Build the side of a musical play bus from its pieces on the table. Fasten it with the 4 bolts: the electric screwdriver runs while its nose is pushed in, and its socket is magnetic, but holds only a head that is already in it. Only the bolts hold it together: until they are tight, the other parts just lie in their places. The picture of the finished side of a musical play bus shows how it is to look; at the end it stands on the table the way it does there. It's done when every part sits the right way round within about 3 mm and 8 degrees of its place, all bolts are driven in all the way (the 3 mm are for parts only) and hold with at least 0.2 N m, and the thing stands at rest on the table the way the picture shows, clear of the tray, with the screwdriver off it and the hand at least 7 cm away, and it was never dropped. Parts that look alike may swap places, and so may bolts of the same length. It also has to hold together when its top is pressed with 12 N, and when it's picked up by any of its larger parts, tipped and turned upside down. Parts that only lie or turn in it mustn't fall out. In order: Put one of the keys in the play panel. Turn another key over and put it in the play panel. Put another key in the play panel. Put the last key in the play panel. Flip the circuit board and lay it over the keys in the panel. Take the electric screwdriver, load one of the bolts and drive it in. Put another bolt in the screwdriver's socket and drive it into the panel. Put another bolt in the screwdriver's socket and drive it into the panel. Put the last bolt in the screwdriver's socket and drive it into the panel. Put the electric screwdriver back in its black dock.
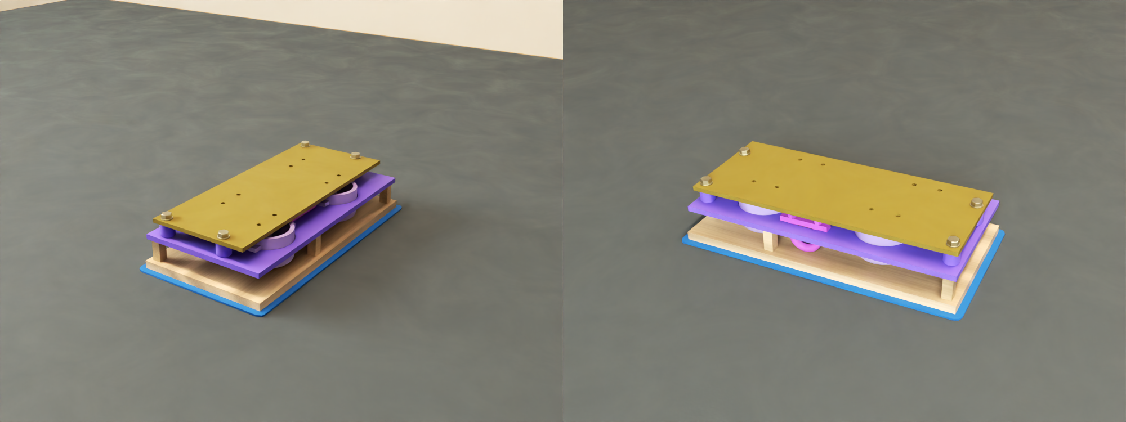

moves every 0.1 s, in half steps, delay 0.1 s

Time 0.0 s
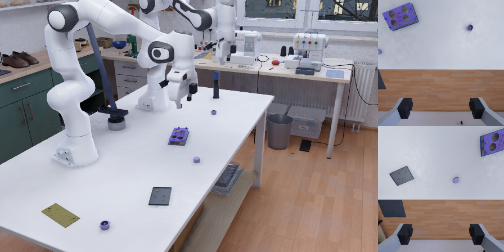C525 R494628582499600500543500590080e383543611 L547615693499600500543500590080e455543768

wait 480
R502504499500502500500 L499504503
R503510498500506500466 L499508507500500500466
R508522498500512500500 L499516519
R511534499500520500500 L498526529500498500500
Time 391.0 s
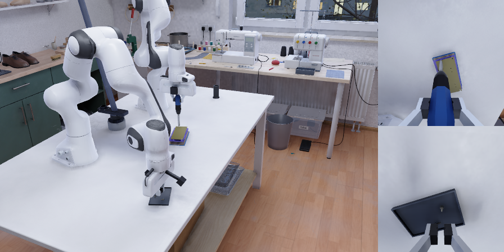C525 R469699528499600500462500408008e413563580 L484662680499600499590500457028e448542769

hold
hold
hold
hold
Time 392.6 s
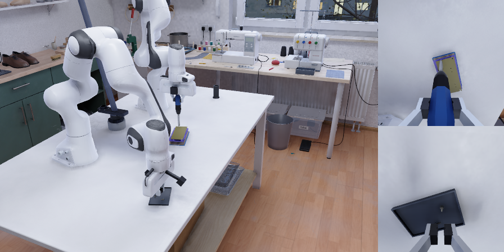C525 R469699528499600500462500408008e413563580 L484662680499600499590500457028e448542769

hold
hold
hold
hold
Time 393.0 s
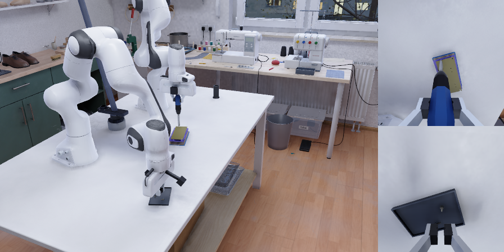C525 R469699528499600500462500408008e413563580 L484662680499600499590500457028e448542769

hold
hold
hold
hold
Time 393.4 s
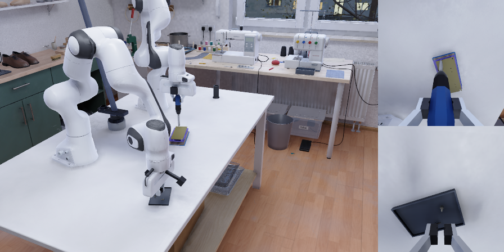C525 R469699528499600500462500408008e413563580 L484662680499600499590500457028e448542769

hold
hold
hold
hold
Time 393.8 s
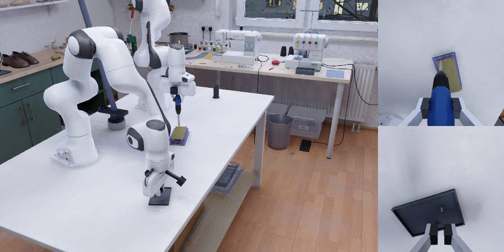C525 R469699528499600500462500408008e413563580 L484662680499600499590500457028e448542769

hold
hold
hold
hold
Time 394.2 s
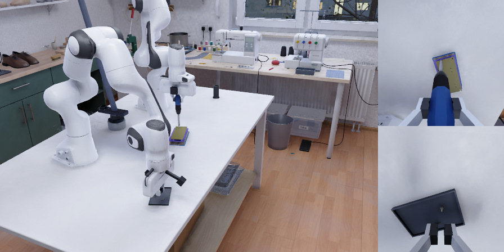C525 R469699528499600500462500408008e413563580 L484662680499600499590500457028e448542769

hold
hold
hold
hold
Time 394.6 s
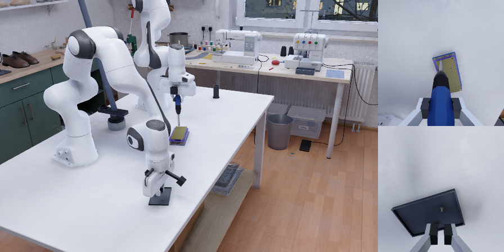C525 R469699528499600500462500408008e413563580 L484662680499600499590500457028e448542769

hold
hold
hold
L500498500
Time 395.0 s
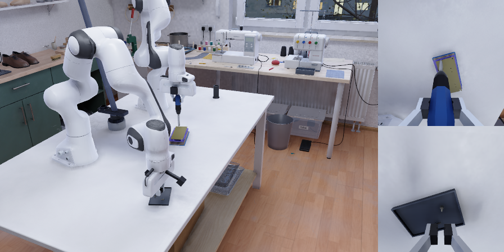C525 R469699528499600500462500408008e413563580 L484662680499600499590500457028e448542769

L500496500
L500494500
L500494500
hold
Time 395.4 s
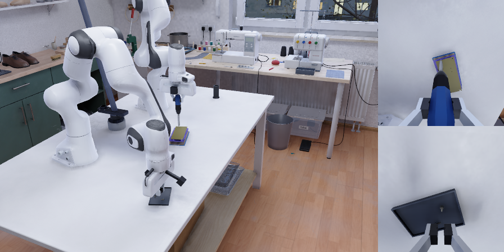C525 R469699528499600500462500408008e413563580 L484662680499600499590500457028e448542770

L500496500
hold
hold
hold
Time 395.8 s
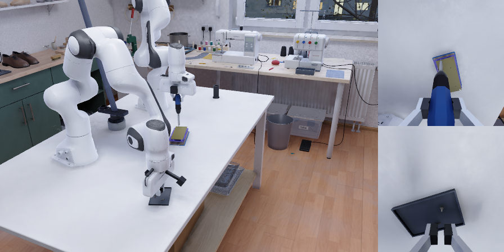C525 R469699528499600500462500408008e413563580 L484661680499600499590500457028e448542770

hold
hold
hold
hold
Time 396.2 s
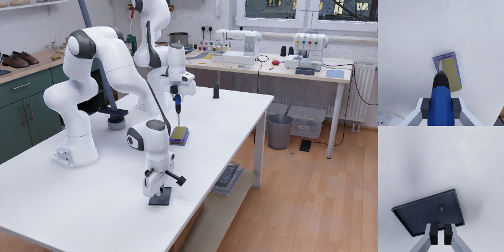C525 R469699528499600500462500408008e413563580 L484661680499600499590500457028e448542770

hold
hold
hold
hold
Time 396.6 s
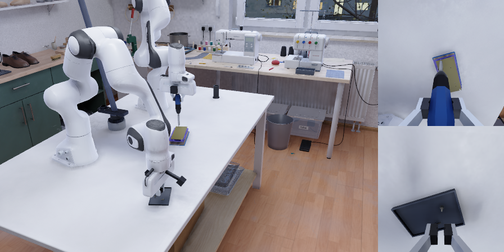C525 R469699528499600500462500408008e413563580 L484661681499600499590500457028e448542770

hold
hold
hold
hold
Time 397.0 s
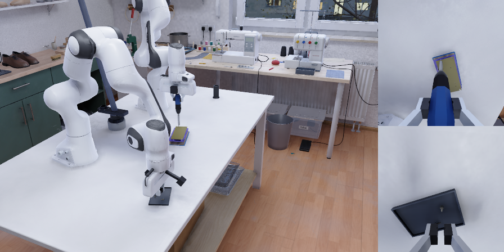C525 R469699528499600500462500408008e413563580 L484661681499600499590500457028e448542770

hold
hold
hold
hold
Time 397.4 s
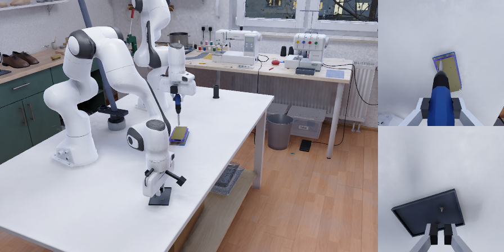C525 R469699528499600500462500408008e413563580 L484661681499600499590500457028e448542770

hold
hold
hold
hold
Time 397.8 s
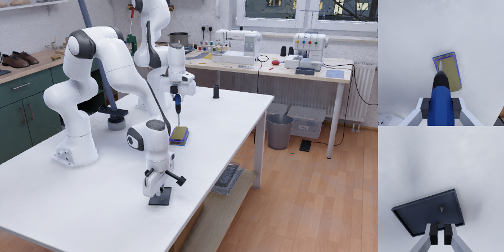C525 R469699528499600500462500408008e413563580 L484661681499600499590500457028e448542770

hold
hold
hold
hold
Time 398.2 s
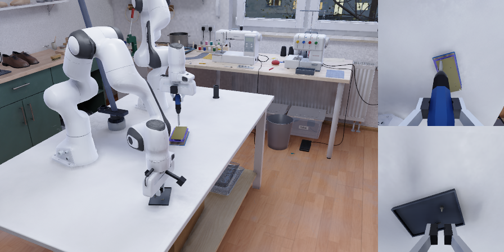C525 R469699528499600500462500408008e413563580 L484661681499600499590500457028e448542770

hold
hold
hold
hold
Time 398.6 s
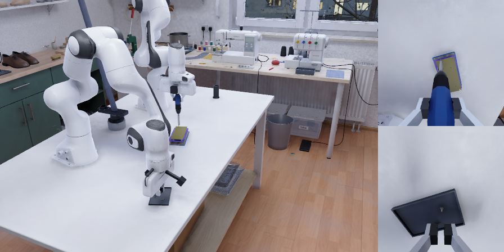C525 R469699528499600500462500408008e413563580 L484661681499600499590500457028e448542770

hold
hold
hold
hold
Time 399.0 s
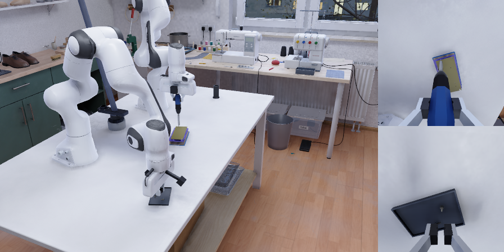C525 R469699528499600500462500408008e413563580 L484661681499600499590500457028e448542770

hold
hold
hold
hold
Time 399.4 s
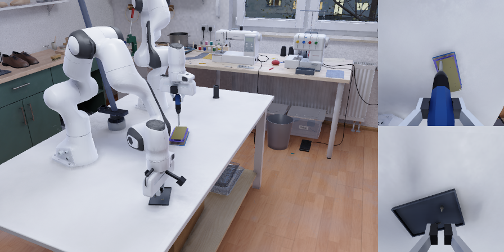C525 R469699528499600500462500408008e413563580 L484661681499600499590500457028e448542770

hold
hold
hold
hold
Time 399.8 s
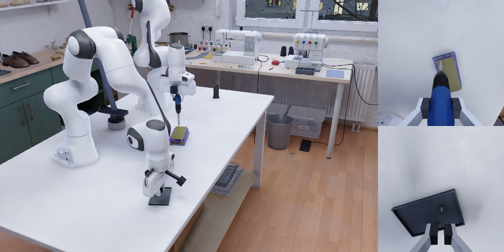C525 R469699528499600500462500408008e413563580 L484661681499600499590500457028e448542770

hold
hold
hold
hold
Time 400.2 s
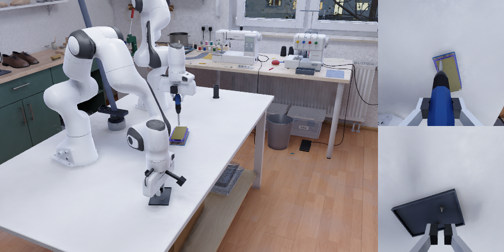C525 R469699528499600500462500408008e413563580 L484661681499600499590500457028e448542770

hold
hold
hold
hold
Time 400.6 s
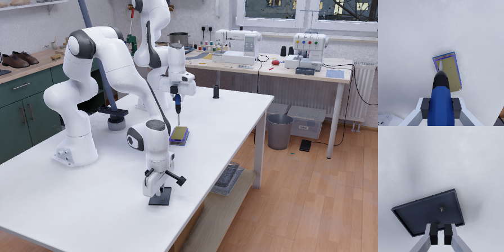C525 R469699528499600500462500408008e413563580 L484661681499600499590500457028e448542770

hold
hold
hold
hold
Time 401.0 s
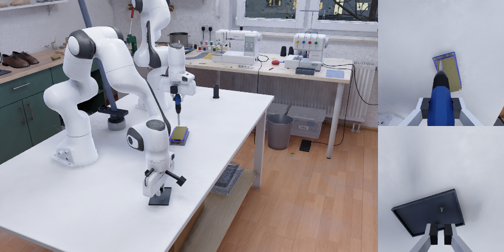C525 R469699528499600500462500408008e413563580 L484661681499600499590500457028e448542770

hold
hold
hold
hold
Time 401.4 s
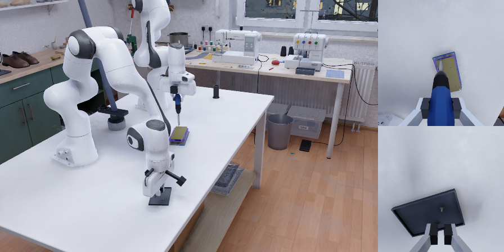C525 R469699528499600500462500408008e413563580 L484661681499600499590500457028e448542770

hold
hold
hold
hold
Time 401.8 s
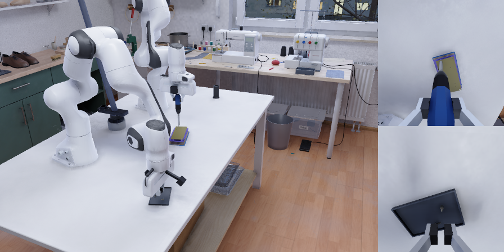C525 R469699528499600500462500408008e413563580 L484661681499600499590500457028e448542770

hold
R501498502502502499500 L500496500
R500498504502508499500e491498491 L500492500
R504496511504516500506 L500488500
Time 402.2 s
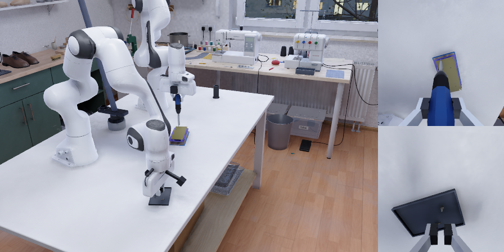C525 R469699528500600501461500408008e413563580 L484661681499600499590500457028e448542770

R508494518509526500500 L499480498
R514488529513536499500 L500470491
R515486535519548501500 L500456479
R520484544521558500500 L500448468
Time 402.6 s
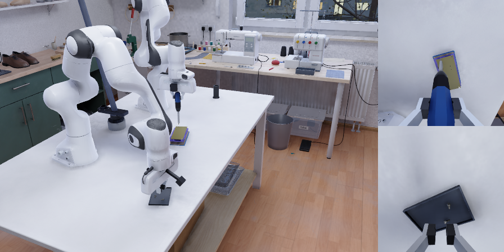C525 R471697532500600506445505417014e411562580 L484657680499600499590500457028e447542772

R519482547522562502500 L499442457
R521482550524564503500 L499444445
R523482549524564503500 L500444434
R518484549523562505500 L500448427498500501500
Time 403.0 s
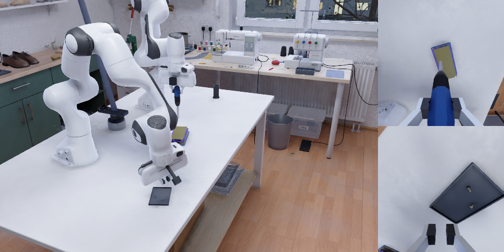C525 R475694541506598521414515451014e410560582 L484646671499600499590500457028e446542772

R518484549525560509500 L501450419
R515486549527560512500 L498456414
R515488549529560516500 L497462412
R516486550532558517500 L497468412
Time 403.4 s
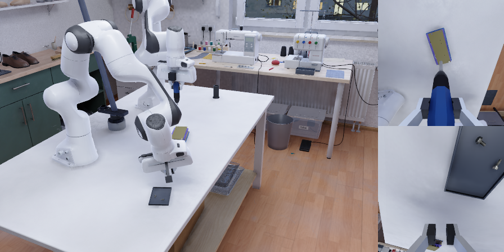C525 R479690552512593534401514498014e409558585 L484636654499600499590501457028e450543763

R514486550532558517500 L495472413498500501500
R513488548531556519500 L493478422
R511488549532554521500 L495484437
R508490548533554523500 L498490455
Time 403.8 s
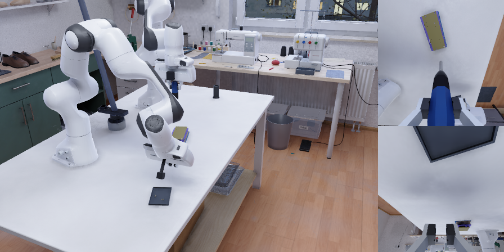C525 R482688562518586547409496542014e408557586 L483630637498600499590501457028e455547750

R508490548534552525500 L498494471
R508492551536550528500 L498496485
R508490551537548530500 L499498494
R507490549536546532500
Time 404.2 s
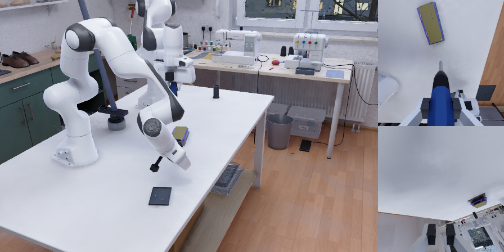C525 R483686573524577559436467569014e408557587 L482629630498600498590501457028e456549745

R505490545535542531500
R505492545535540531500
R502492545538542532500
R501492547540540535500
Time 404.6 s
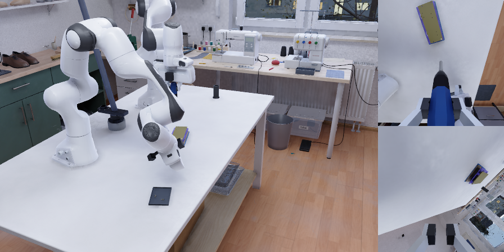C525 R485684583528566569471437572014e409556588 L482629630498600498590501457028e456549745

R501492547540538539500
R501494547541534541500
R498496547541532541500e513506502
R496496546542532543500
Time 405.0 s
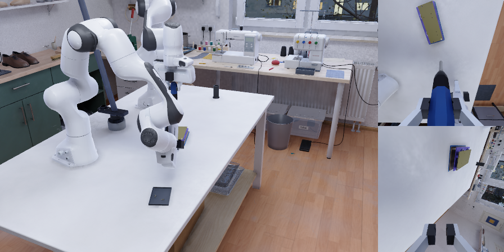C525 R485682593532553578512416553014e409557588 L482629630498600498590501457028e456549745

R498494547544530542500
R497496545545528544500
R495498544543526545500
R493500545544522546500
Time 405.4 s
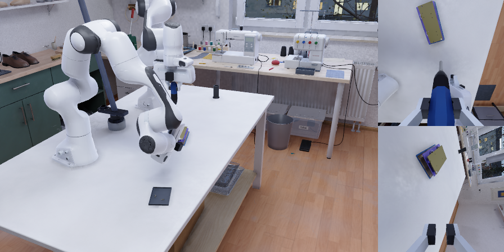C525 R485681603536538585549414518014e412559587 L482629630498600498590501457028e456549745

R493500545544520546500
R493500545544516546500
R492500543545512548500
R492500543545510548500
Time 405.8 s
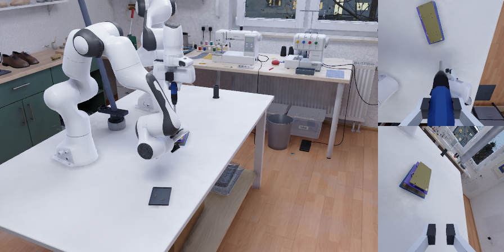C525 R483681612538524589576437484014e414561586 L482629630498600498590501457028e456549745

R490502544545510548500
R492500543543510545500
R495502541537508539500
R502500536530506529500
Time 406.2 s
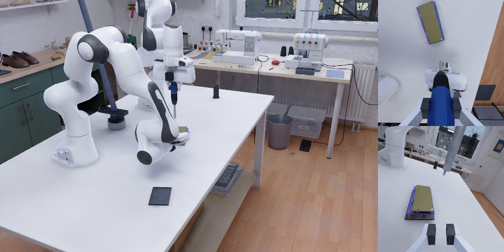C525 R481681621540508591590477463014e418565583 L482629630498600498590501457028e456549745

R500500530521504521500
R502500520512504514500
R503500514506502506500
R503500510
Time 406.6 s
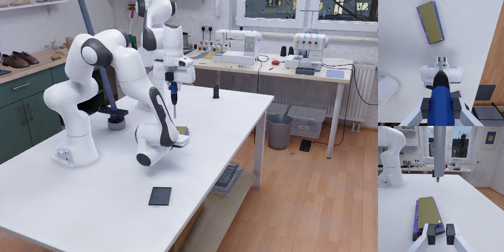C525 R482681628543500590590499457014e421568583 L482629630498600498590501457028e456549745

hold
hold
hold
hold
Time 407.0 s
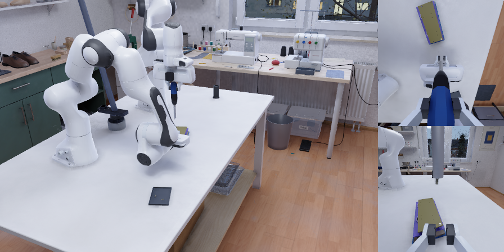C525 R482681629543499590590500457014e421568583 L482629630498600498590501457028e456549745

hold
hold
hold
hold
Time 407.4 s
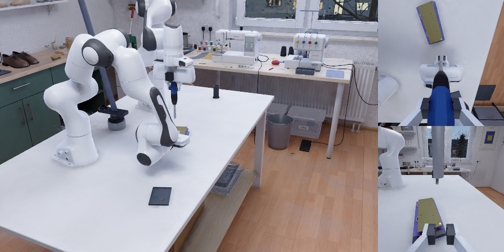C525 R482681629543500590590500457014e421568583 L482629630498600498590501457028e456549745

hold
hold
hold
hold
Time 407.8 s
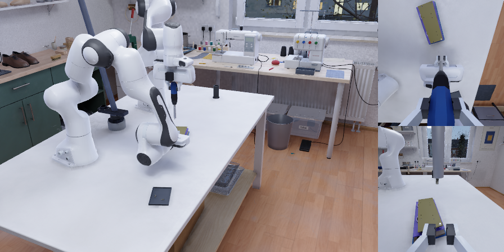C525 R482681629543500590590500457014e421568583 L482629630498600498590501457028e456549745

hold
hold
hold
hold
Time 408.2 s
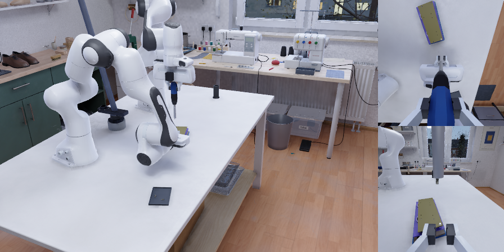C525 R482681629543500590590500457014e421568583 L482629630498600498590501457028e456549745

hold
hold
hold
hold
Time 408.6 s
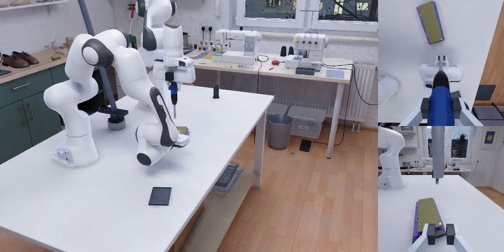C525 R482681629543500590590500457014e421568583 L482629630498600498590501457028e456549745

hold
hold
hold
hold
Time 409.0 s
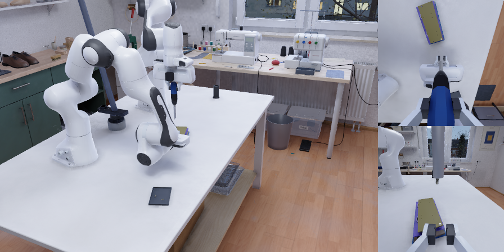C525 R482681629543500590590500457014e421568583 L482629630498600498590501457028e456549745

hold
hold
hold
hold
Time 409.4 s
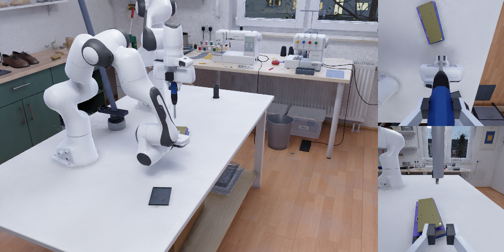C525 R482681629543500590590500457014e421568583 L482629630498600498590501457028e456549745

hold
hold
hold
hold
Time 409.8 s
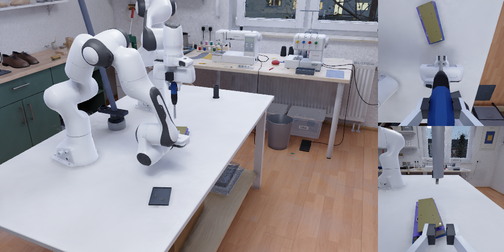C525 R482681629543500590590500457014e421568583 L482629630498600498590501457028e456549745

hold
hold
hold
hold
